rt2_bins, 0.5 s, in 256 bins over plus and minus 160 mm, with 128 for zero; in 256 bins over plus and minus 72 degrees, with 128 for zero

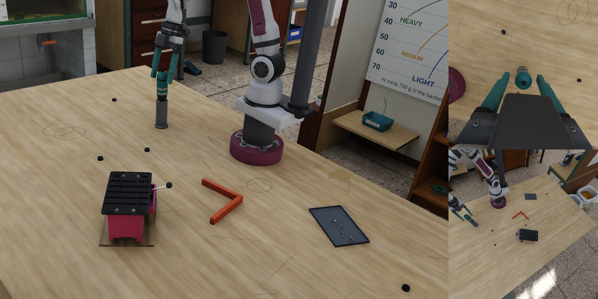R 145 -315 180, 25 4 -97, 16 -99 0, 60. Camera 973 785 699, -63 -60 -49, -72 68 9

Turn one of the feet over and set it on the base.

0 128 128 173 128 128 128 63
